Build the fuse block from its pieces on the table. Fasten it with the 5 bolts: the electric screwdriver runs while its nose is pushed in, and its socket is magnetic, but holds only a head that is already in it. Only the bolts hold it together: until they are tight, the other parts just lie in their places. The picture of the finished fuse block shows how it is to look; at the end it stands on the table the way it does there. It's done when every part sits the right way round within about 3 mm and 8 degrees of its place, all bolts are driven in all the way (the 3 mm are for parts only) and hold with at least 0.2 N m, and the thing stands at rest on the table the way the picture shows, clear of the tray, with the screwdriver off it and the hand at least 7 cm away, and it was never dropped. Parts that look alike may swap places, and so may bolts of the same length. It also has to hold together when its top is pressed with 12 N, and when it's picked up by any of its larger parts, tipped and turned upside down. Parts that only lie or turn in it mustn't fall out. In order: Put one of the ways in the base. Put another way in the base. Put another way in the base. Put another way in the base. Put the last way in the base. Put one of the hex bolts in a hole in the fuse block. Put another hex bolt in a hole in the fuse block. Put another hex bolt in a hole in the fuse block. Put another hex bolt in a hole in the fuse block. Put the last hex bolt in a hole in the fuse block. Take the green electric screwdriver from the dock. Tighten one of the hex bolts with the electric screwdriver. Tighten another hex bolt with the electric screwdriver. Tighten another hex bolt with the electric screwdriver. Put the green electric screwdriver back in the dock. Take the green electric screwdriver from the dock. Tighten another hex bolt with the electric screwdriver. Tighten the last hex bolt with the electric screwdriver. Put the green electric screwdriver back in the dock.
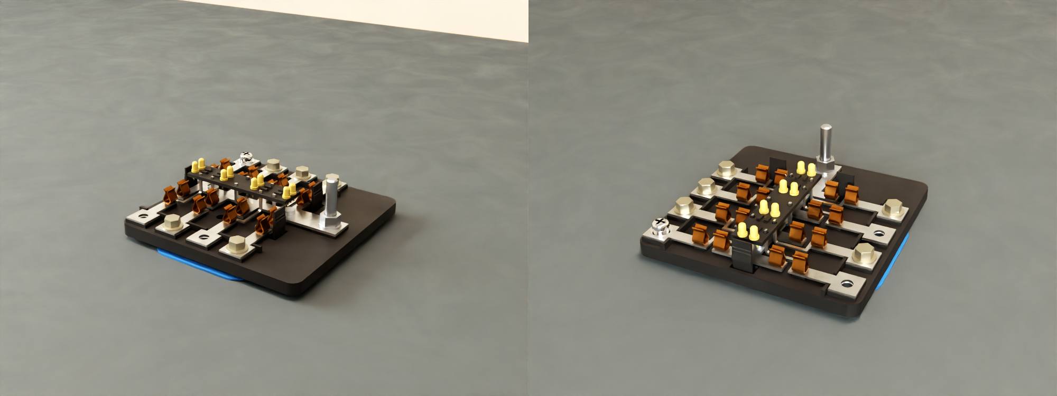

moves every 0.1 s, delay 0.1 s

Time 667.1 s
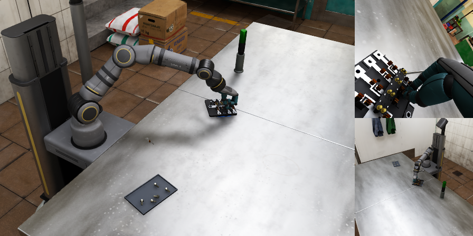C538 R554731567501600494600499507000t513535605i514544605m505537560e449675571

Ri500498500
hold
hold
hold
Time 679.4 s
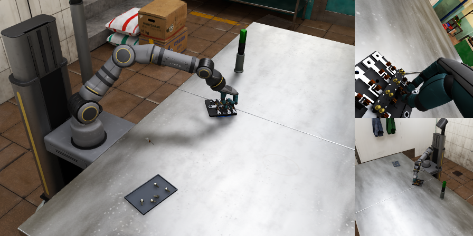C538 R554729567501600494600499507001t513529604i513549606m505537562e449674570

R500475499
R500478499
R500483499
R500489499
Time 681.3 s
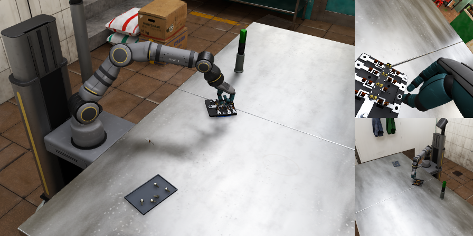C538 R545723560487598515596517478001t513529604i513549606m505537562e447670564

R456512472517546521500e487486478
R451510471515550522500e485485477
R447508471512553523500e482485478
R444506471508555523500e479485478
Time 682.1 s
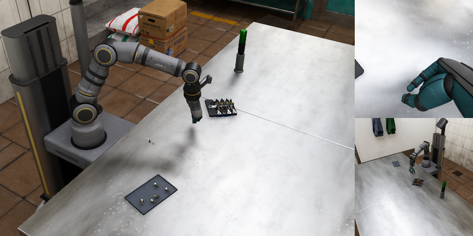C538 R512728542492583555508556417001t513529604i513549606m505537562e433660550

R442494468482553514500
R444491468478550512500
R447488469475546509500
R451486471474541507500
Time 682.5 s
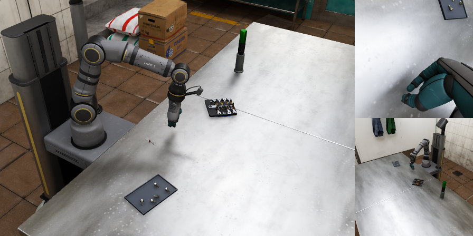C538 R494727532507592538451537421001t513529604i513549606m505537562e424656547

R456485474474536504500
R462485477475531502500
R468486480477526501500
R475488484480521500500
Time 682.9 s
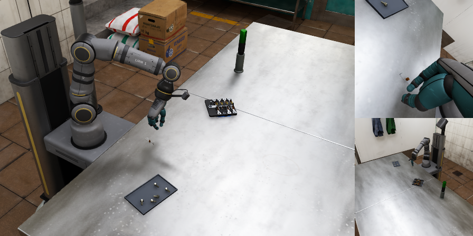C538 R480722522513599506421514440001t513529604i513549606m505537562e417655546

R481491488485515500500
R488494492490510500500
hold
hold
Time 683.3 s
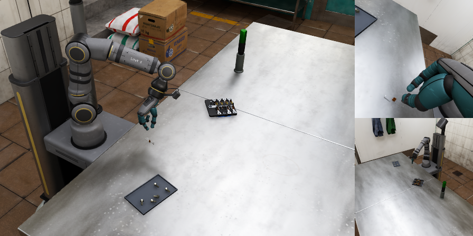C538 R474719518513598488412506453001t513529604i513549606m505537562e414655546

hold
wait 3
Rt500499500i500501500
R500504499t500497500i499503499
R500510499
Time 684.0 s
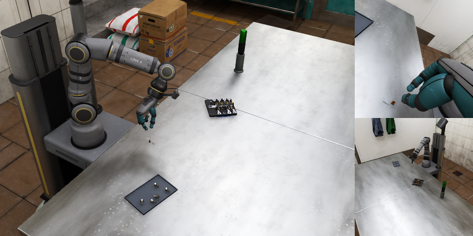C538 R473719518513598486411505454002t513528604i513550605m505537562e415655546

R500519499
R500525499
R500525499
R499520500
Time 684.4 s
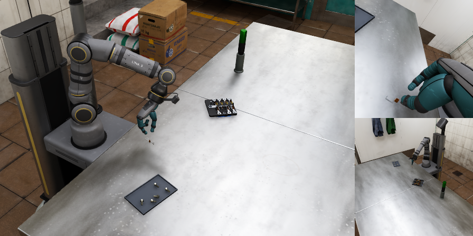C538 R473726517512598486411505454005t512526604i513552605m506537562e417655546

R499512500
hold
R500502499
hold
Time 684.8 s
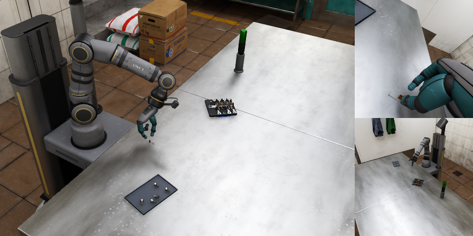C538 R473730518513598486411505454005t512526604i513552605m506537562e417655546

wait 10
R500501500
R500503499
R501505499
R501506499
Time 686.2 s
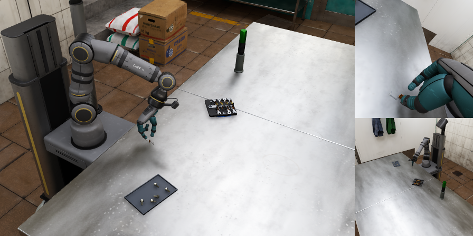C538 R473730518513598486411505454005t512526604i513552605m506537562e418655547

R501507499
R500507499
R500507499500499500500
R500507499
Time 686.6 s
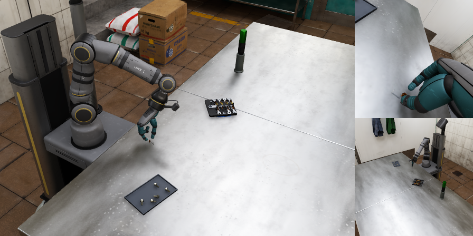C538 R474732517513598486411505454005t512526604i513552605m506537562e419655547

R500506499
R500505499
R500504499
R501504499
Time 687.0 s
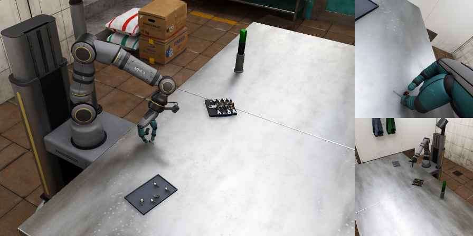C538 R474734517513598486412505453005t512526604i513552605m506537562e420655547

hold
hold
R500500499i500501501
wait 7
Ri499502500
hold
hold
Ri499503501
hold
hold
hold
Rt500504500i500496500
Ri500495500
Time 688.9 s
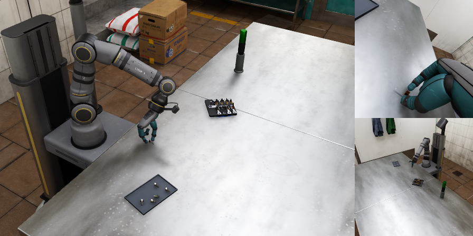C538 R474735517513598486412505453005t513526604i513552605m506537562e420655547

Rt500504500i501494500
Rt500504500i501493499
Rt500504500i501492499
Rt500504500
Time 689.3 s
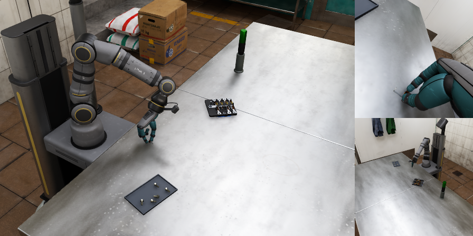C538 R473735517513598486412505453000t513531604i513548606m506537562e420655547

Rt500501500i500497499
Rt501503499i501496498m500500499
Rm500500498
Rm500500497
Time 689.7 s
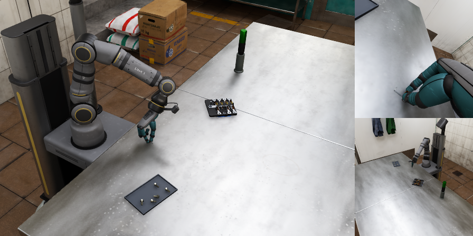C538 R473735517513598486412505453000t513532605i514546606m506537562e420655547

Rt500502499
Rm500500498
hold
hold
